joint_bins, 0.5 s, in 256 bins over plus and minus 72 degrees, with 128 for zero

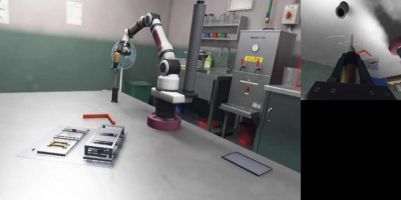R joints 93 35 75 -7 104 -159, 85 -415 237, 44 23 -87, -46 89 0, 33. Camera 711 862 376, -57 -79 -22, -82 56 10

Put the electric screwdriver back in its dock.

135 155 82 119 149 132 2
